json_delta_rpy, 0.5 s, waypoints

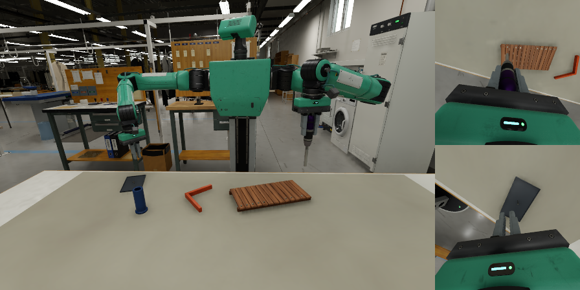R 475 -456 141, 0 5 -100, 83 -56 -3, 10. L 531 291 293, 1 1 -100, 27 -96 0, 29. Base. Camera 1316 118 515, -92 -20 -33, -19 98 -4

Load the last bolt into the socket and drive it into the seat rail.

{"right": {"position": {"x": -7.1, "y": -61.7, "z": -32.2}, "rotation": {"roll": -2.9, "pitch": 0.2, "yaw": -4.5}}, "left": {"position": {"x": -0.2, "y": -0.4, "z": 1.1}, "grip": 0.00}, "base": {"forward": 0.0, "left": 0.1, "turn_left": 0.0}}
